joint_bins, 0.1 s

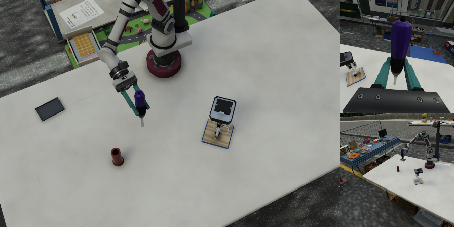R joints 63 14 118 67 74 30, 375 -266 328, 94 11 -33, 13 -99 2, 34. Camera 1059 -482 1519, -45 22 -87, 45 90 -1

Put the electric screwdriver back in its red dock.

133 140 120 130 129 125 1
